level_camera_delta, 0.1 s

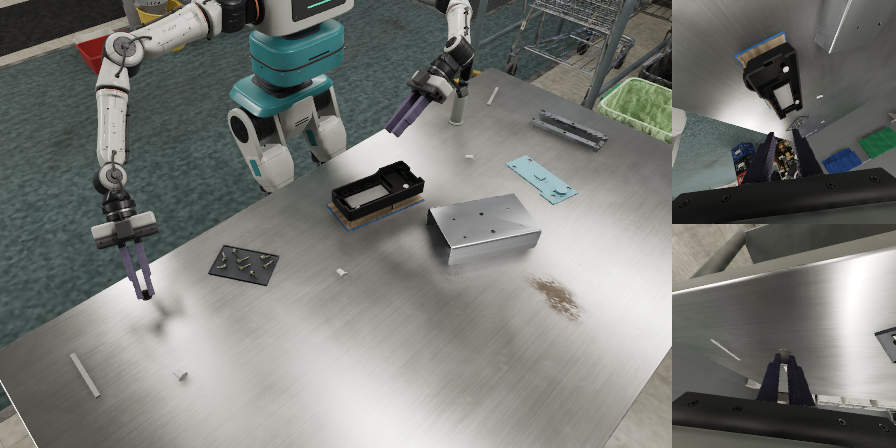R -407 928 722, 30 67 -68, 91 0 41, 13. L 159 793 1154, -63 60 -49, 38 -31 -87, 32. Base. Camera 1745, 1 70 71, 100 -1 0

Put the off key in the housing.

R504500504502500499495 L500500500
